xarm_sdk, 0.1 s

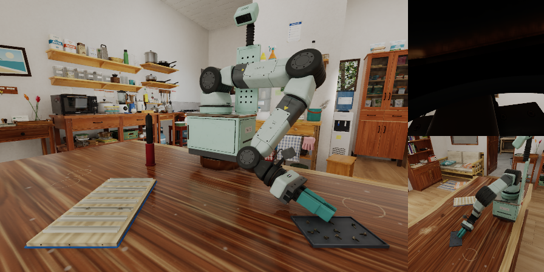R 251 423 28, 20 91 -36, -98 21 0, 11. Camera 739 405 270, -82 -55 -16, -56 83 1
arm.set_servo_cartesian([251.4, 423.3, 28.2, 179.9, 69.1, -102.3])
arm.set_gripper_position(99)

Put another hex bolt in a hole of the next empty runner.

arm.set_servo_cartesian([251.5, 423.3, 26.3, 179.9, 69.1, -101.9])
